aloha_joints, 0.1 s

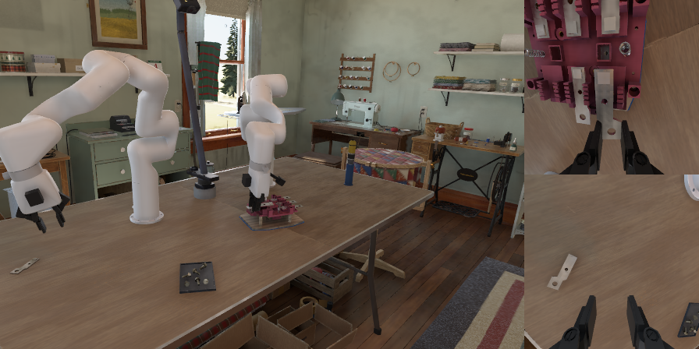R joints 0 19 -77 124 24 69 111, 197 -707 899, 1 26 -96, 37 90 25, 40. L joints 56 31 -10 95 11 66 110, 407 -88 862, -20 8 -98, 90 -37 -21, 23. Camera 1310 -1024 1345, -66 70 -28, 72 69 3
[0.982, 0.533, -0.171, 1.665, 0.197, 1.152, 1.911, 0.26, 0.007, 0.337, -1.349, 2.161, 0.415, 1.208, 1.941, 0.45]

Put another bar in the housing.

[0.982, 0.533, -0.171, 1.665, 0.198, 1.154, 1.911, 0.11, -0.089, 0.459, -1.303, 2.180, 0.553, 1.038, 2.066, 0.45]
